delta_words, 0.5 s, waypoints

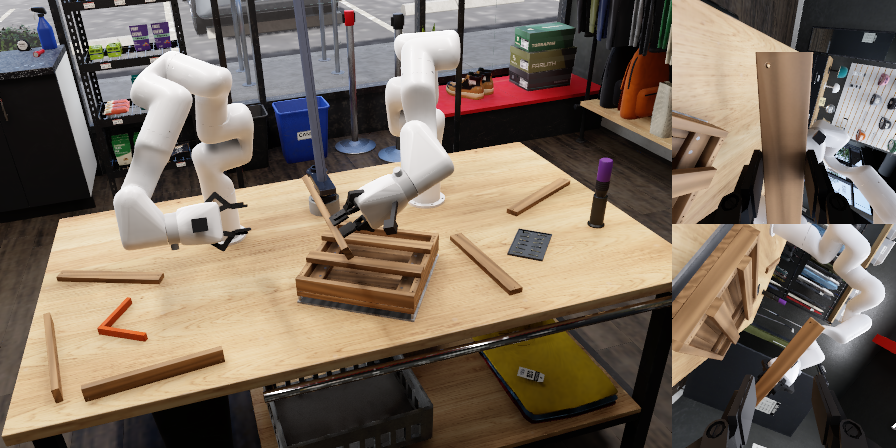R -282 718 1337, 96 5 28, -9 -90 43, 51. L -23 694 1243, -87 42 -24, -36 -89 -27, 37. Camera 946, -3 49 87, 100 6 0

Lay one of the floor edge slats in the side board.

R left 69 down 23 near 16 tipnear 31 ccw 5 tipleft 7 close 3 L right 28 down 34 near 5 tipaway 19 ccw 11 tipright 20 close 36
